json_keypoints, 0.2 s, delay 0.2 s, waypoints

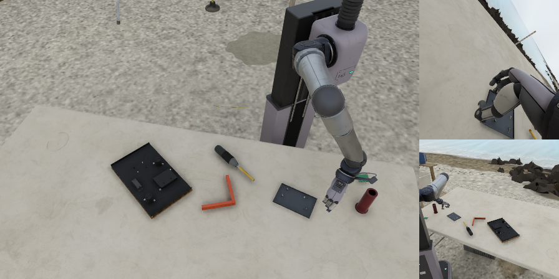R 450 -238 62, 0 0 -100, 40 -91 0, 26, tips 13 11 91, 14 63 91, 5 37 63, -8 34 56. Base. Camera 794 -891 1125, -59 28 -76, 44 90 -1
{"arm": {"points": [450.3, -238.2, 181.6, 440.8, -217.1, 61.7, 459.3, -258.9, 61.6], "thumb": [12.8, 11.4, 91.3], "index": [13.5, 62.7, 91.4], "middle": [5.3, 36.8, 62.9], "ring": [-8.4, 34.0, 55.7]}, "base": [0.0, 0.0, 0.000]}

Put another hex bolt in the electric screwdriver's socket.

{"arm": {"points": [437.3, -256.9, 176.9, 440.2, -243.0, 56.9, 433.9, -270.3, 56.8], "thumb": [14.3, 23.8, 91.0], "index": [14.5, 50.7, 91.4], "middle": [4.7, 37.0, 63.5], "ring": [-8.2, 34.2, 55.8]}, "base": [-0.1, 0.0, 0.000]}
